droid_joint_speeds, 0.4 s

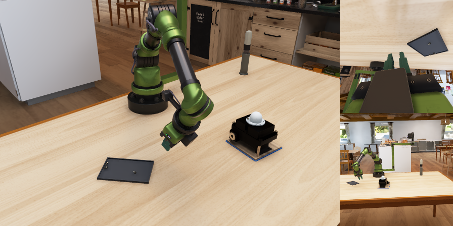R joints 26 49 2 74 -45 113 -64, 358 -192 80, -56 12 -82, 5 -98 -18, 19. Camera 875 -647 553, -66 58 -48, 66 75 0

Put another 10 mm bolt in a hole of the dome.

[0.03, 0.66, -0.40, -0.77, -0.68, 0.86, -0.57, 0.80]
